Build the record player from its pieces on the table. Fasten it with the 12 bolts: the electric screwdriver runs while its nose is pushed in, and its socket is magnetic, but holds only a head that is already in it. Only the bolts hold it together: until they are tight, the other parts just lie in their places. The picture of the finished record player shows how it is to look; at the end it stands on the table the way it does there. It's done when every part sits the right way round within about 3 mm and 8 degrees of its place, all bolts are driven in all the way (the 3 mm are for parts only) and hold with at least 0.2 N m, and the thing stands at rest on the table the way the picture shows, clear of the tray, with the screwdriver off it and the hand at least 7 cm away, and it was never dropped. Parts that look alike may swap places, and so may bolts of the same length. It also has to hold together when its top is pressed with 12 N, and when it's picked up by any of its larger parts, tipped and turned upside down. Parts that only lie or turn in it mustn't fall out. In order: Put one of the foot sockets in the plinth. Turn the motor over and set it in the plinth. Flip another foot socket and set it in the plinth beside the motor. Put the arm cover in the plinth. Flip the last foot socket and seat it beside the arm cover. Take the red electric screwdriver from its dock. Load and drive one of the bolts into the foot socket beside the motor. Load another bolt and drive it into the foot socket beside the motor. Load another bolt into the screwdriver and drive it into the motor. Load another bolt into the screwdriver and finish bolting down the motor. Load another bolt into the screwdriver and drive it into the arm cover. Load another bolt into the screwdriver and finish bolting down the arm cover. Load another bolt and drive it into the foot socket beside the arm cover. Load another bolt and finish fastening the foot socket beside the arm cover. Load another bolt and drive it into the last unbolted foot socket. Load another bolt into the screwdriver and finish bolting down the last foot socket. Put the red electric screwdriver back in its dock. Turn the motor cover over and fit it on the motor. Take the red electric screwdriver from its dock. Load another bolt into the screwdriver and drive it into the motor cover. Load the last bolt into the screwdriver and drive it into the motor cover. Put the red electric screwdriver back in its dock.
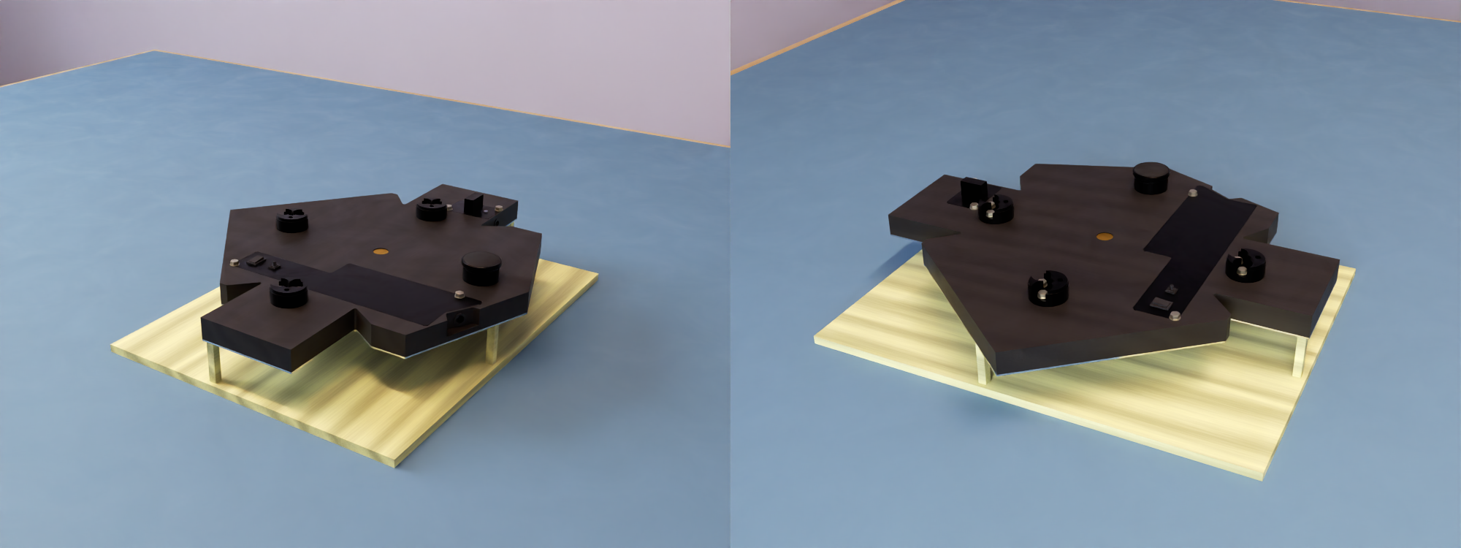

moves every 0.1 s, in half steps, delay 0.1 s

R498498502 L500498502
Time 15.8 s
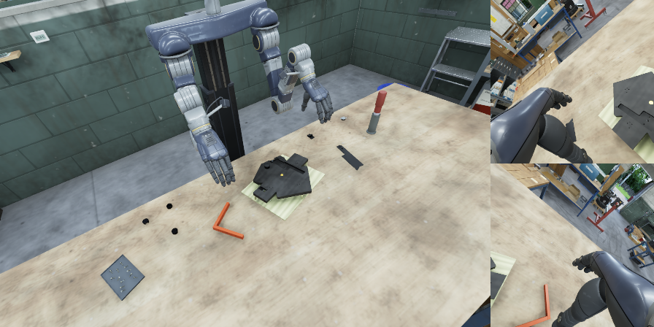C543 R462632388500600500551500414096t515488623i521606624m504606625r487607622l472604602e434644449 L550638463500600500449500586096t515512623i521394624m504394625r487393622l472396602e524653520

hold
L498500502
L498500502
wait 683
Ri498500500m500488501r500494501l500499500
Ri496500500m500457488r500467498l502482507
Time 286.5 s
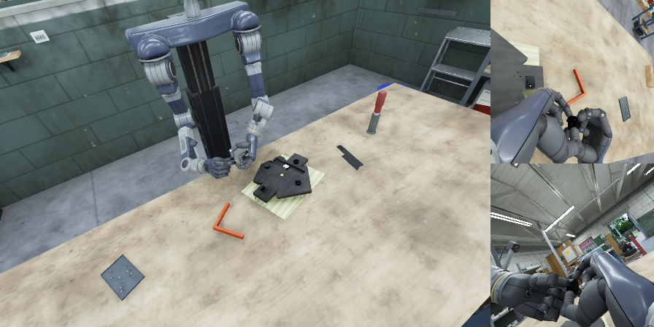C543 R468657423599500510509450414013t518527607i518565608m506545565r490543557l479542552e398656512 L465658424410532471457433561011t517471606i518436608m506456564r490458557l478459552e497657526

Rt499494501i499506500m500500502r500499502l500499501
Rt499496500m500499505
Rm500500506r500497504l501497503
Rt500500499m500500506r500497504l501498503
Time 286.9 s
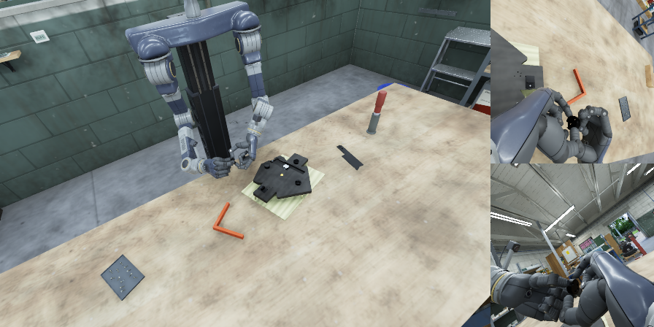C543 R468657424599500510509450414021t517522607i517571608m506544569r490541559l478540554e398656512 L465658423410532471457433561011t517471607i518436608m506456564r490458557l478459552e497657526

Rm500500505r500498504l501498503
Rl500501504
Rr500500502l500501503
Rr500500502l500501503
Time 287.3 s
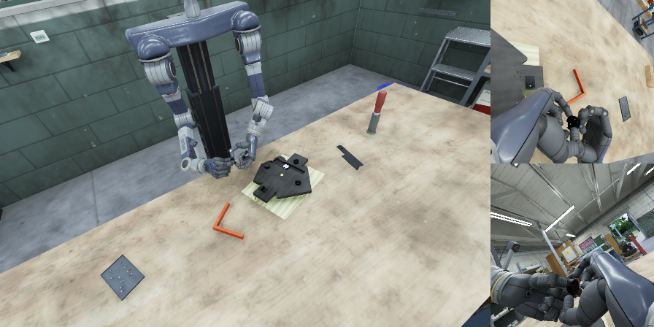C543 R468657423599500510509450414021t517522607i517571608m506544574r490539564l479539558e398656512 L465658423410532471457433561011t517471607i518436608m506456564r490458557l478459552e497657526

hold
Rr500501501
Rr500501501
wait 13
R498500502 L500498502
R490500501 L503498504
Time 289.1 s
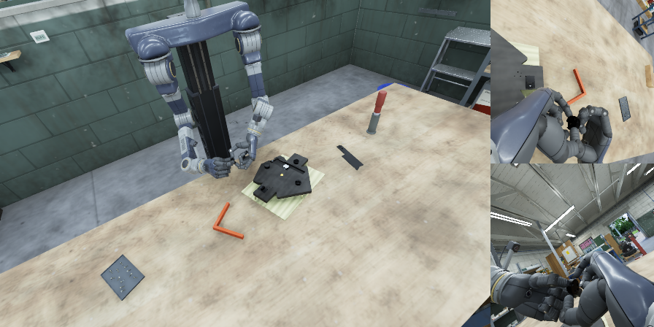C543 R468657424599500510509450414021t517522607i517571608m506544574r490540566l479540560e398656512 L465658424410532471457433561011t517471607i518436608m506456564r490458557l478459552e497657526

R478500499 L507496505
R461500498 L511494508
R449496497498502502500 L517494508
R443488496498502510500 L523496505497506494500
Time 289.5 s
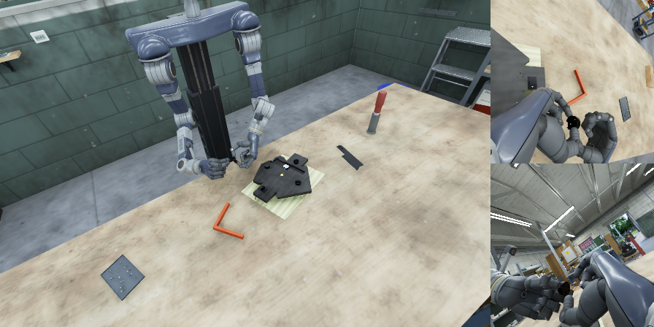C543 R460657423600501510509450414021t517522607i517571608m506544574r490540566l479540560e399656513 L467657424410532471457433561011t517471607i518436608m506456564r490458557l478459552e498657527

R445478496495502521500 L527502502494514489500
R455464495493506531500 L528510498489522481500
R471454494488506542500 L531516493484532474500t501498499
R487444496486506553500 L533520491481540466500
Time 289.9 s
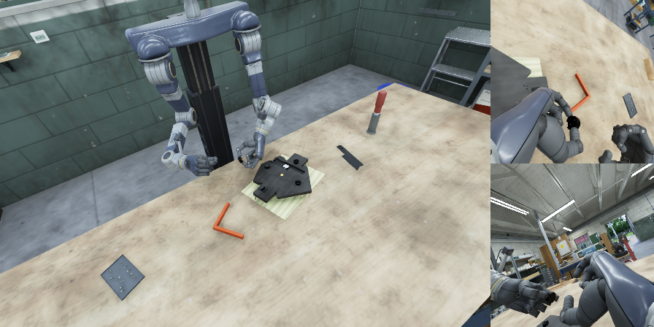C543 R450651421597524506518448416021t517522607i517571608m506544574r490540566l479540560e400656515 L474660424411542483460444572011t518471607i518436608m506456564r490458557l478459552e501656524

R495440497484508557500 L537524490478544461500
R497444492482510559500 L537526490478544459500t500498499
R495454491482510559500 L535526491478544459500
R494466487482510559500 L531524491478546459500
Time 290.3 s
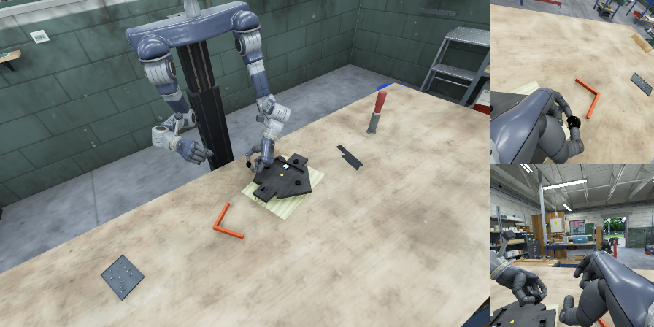C543 R448641419577564494535450421021t517522607i517571608m506544574r490540566l479540560e398657510 L482666422425566503474467591011t518472607i518436608m506456564r490458557l478459552e506653518

R491476483484510559500 L531524491478546461500
R487486480484510559500 L529526492478546461500
R483492480484510559500 L529528492478546459500
R485494480486510553500 L531528491478546459500
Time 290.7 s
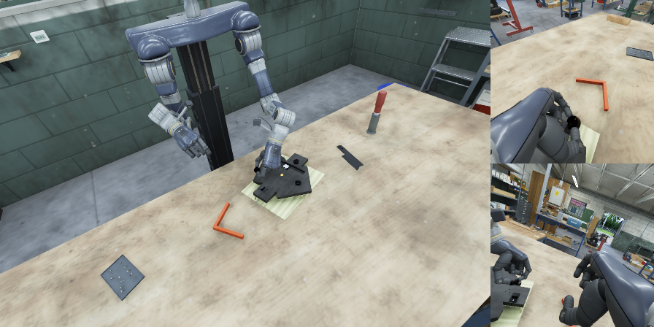C543 R445638414541589480550460423021t517522607i517571608m506544574r490540566l479540560e399660494 L490673420452587512502487599011t518472607i518436608m506456564r490458557l478459552e511650513

R487496484488508542500 L529528494478546461500
R492498489490504530500 L530528498478544461500t499498499
R495498495495502519500 L530528500478542463500
R496498499497502508500 L526530498481536468500
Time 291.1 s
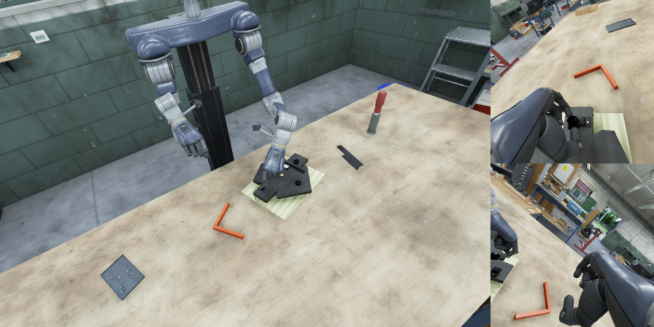C543 R442638410518594473556467424021t517522607i517571608m506544574r490540566l479540560e400660486 L498680419484598509533497594011t518472607i518436608m506456564r490458557l478459552e513648513

L518534497486528476500
L510536499492516485500
L504532501495508493500
L502524502
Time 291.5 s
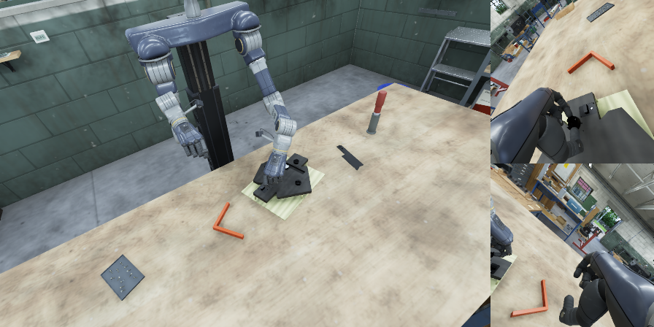C543 R442638410517594472556467424021t517522607i517571608m506544574r490540566l479540560e400660486 L502688418497600503547499588011t518472607i518436608m506456564r490458557l478459552e513649514

L500516502
hold
hold
hold
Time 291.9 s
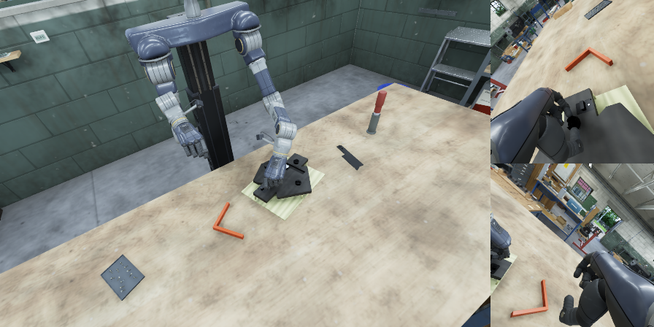C543 R442638410517594472556467424021t517522607i517571608m506544574r490540566l479540560e400660486 L502690418497600503547499588011t518472607i518436608m506456564r490458557l478459552e513649514

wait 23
L498502502
L500506502500502498500
L500510500
L500512498
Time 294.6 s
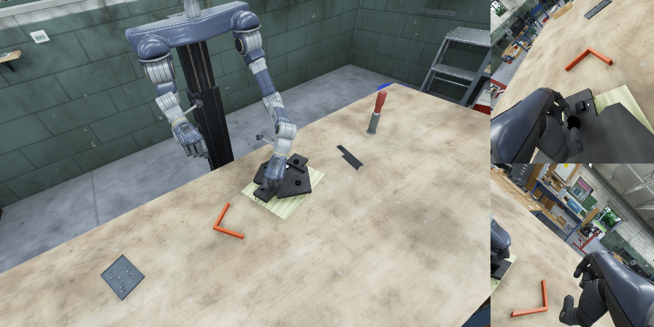C543 R442638410517594472556467424021t517522607i517571608m506544574r490540566l479540560e400660486 L502691418498600503547498588011t518472607i518436608m506456564r490458557l478459552e513649514

L500510500
hold
L500500502
hold
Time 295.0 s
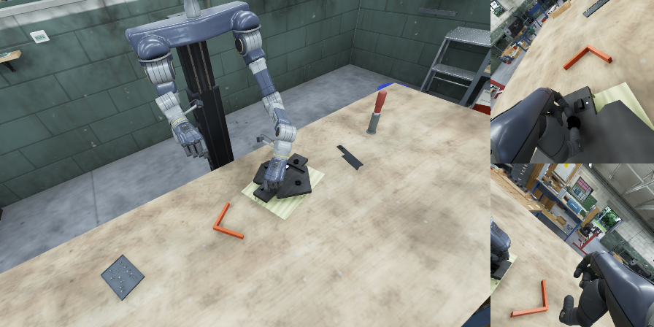C543 R442638410517594472556467424021t517522607i517571608m506544574r490540566l479540560e400660486 L502693417498600503547498588011t518472607i518436608m506456564r490458557l478459552e513649514

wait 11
L498502502
hold
L498504500
hold
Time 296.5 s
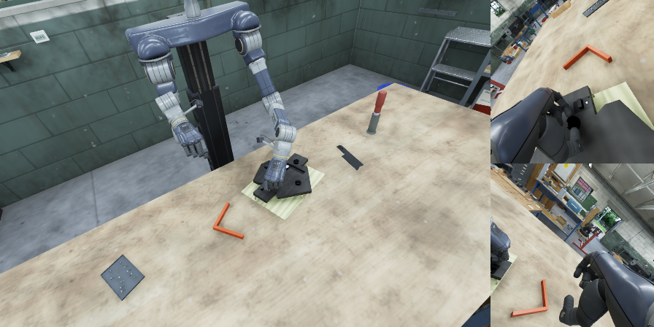C543 R442638410517594472556467424021t517522607i517571608m506544574r490540566l479540560e400660486 L502694417498600503547498588011t518471607i518436608m506456564r490458557l478459552e513649514

hold
Lt500496498i501505498
hold
hold
Lt500497498
R500498502
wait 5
Li500505499
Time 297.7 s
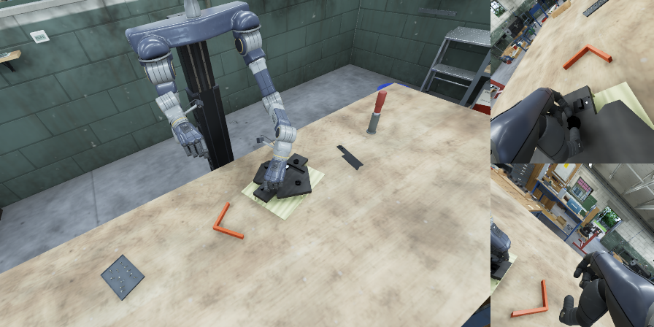C543 R442638410517594472556467424021t517522607i517571608m506544574r490540566l479540560e400660486 L502694417498600503547498588010t518471607i518437608m506456564r490457557l479459552e513649514

Lt500499499i500502499
Lt500501500i500499500
Lt500502500i500498500
Lt500504500i500496500
Lt499506501i499494500m500500501r500500501l500500501
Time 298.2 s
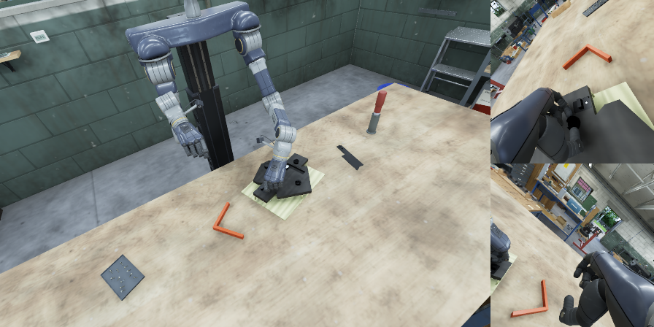C543 R442638410517594472556467424021t517522607i517571608m506544574r490540566l479540560e400660486 L501694417498600503547498588012t518472606i518436608m506456564r490457557l479459552e513649514

Lt499504500i499495500m500501505r500502504l500501504
Lm500500506r500502506l500501505
Lm500500506r500502506l500501505
Li500499500m500500505r500501505l500501504
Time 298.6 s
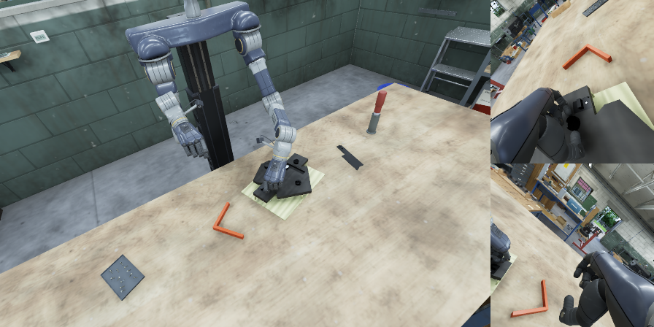C543 R442638410517594472556467424021t517522607i517571608m506544574r490540566l479540560e400660486 L501694417498600503547498588019t517477607i517430608m506456569r490459562l479460556e513649514

Lm500500504r500500503
hold
hold
hold
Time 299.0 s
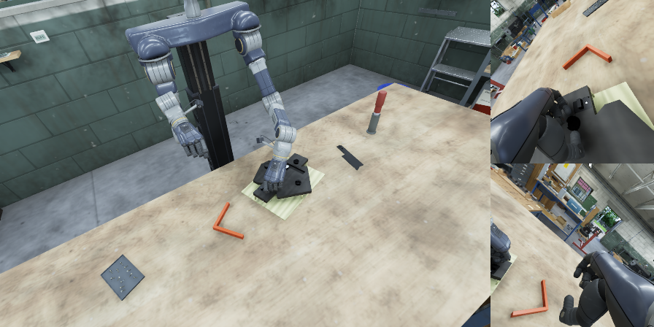C543 R442638410517594472556467424021t517522607i517571608m506544574r490540566l479540560e400660486 L502694417498600503547498588019t517477606i517429608m506456574r490460566l479461559e513649514

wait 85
L498494502
L498488502
L503472504e512494498
L505454503
L505434505498498500500
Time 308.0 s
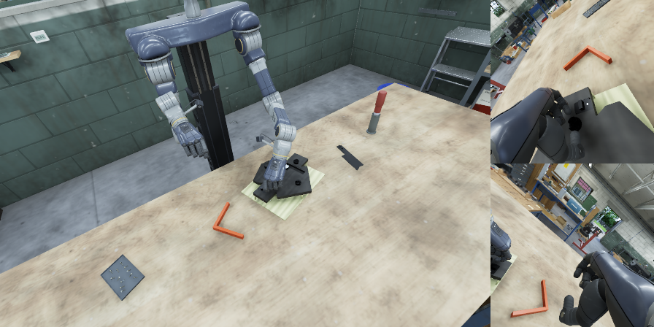C543 R442638410517594472556467424021t517522607i517571608m506544574r490540566l479540560e400660486 L502690417498600503547499588019t517477606i517429608m506456574r490460566l479461559e514648514

L507418505498494498500
L510404513496490499500
L509396521494486499500
L510398529490482498500
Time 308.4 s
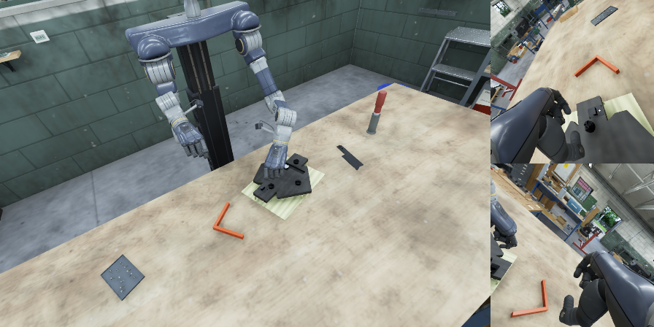C543 R442638410517594472556467424021t517522607i517571608m506544574r490540566l479540560e400660486 L504671419499600499542501591019t517477606i517429608m506456574r490460566l479461559e516648514

L513402532489480496500
L517404534489480496500
L525408535489478496500
L532424542490478498500
